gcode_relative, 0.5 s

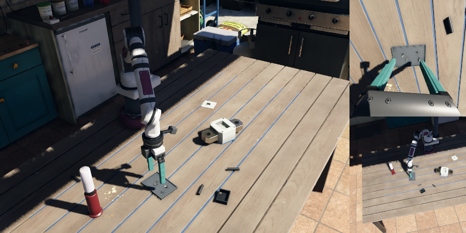R 355 -285 56, 0 0 -100, 94 -34 0, 68. Camera 943 -900 860, -52 65 -56, 80 60 -4

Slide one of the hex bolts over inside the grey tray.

G91 G1 X7.9 Y3.1 Z-8.3 A0.0 B0.0 C10.3 S19.2
